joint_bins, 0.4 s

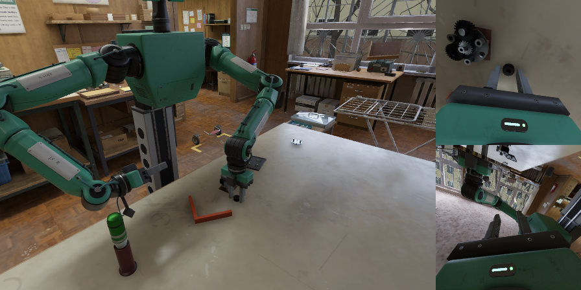R joints 46 80 -87 103 -1 66 19, 398 -306 184, 0 100 -1, -87 -1 -50, 37. L joints 73 2 -105 74 76 -70 -7, 554 -95 17, 0 -1 -100, 99 11 0, 37. Torso joints 677. Base. Camera 1014 -663 602, -62 64 -45, 72 69 -2

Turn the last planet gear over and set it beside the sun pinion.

128 128 128 128 128 128 128 85 128 128 127 129 128 128 102 85 128 128 128 128
